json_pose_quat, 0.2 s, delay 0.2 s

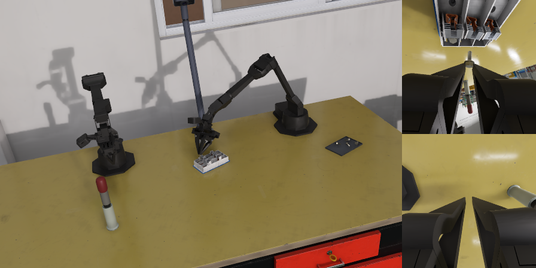R 353 -454 189, 0 0 -100, 100 4 0, 9. L 246 -75 81, 50 -50 -71, 82 52 22, 9. Camera 1875 -343 1095, -86 15 -49, 23 97 -10
{"right": {"position": [0.353, -0.454, 0.189], "rotation": [0.001, 0.692, 0.722, 0.001], "gripper": 0.009}, "left": {"position": [0.246, -0.075, 0.081], "rotation": [0.371, 0.480, 0.790, -0.089], "gripper": 0.009}}

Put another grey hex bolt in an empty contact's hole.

{"left": {"position": [0.245, -0.075, 0.079], "rotation": [0.369, 0.482, 0.789, -0.089], "gripper": 0.000}}
